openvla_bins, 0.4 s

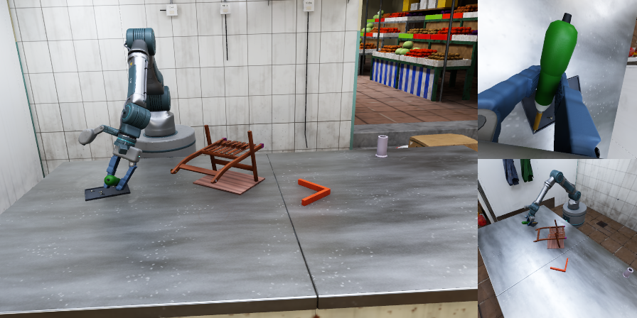R -434 88 1290, -34 94 -5, -94 -34 2, 25. Base. Camera 534, -3 -95 -32

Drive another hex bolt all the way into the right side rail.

114 127 131 130 158 145 0 128 128 128
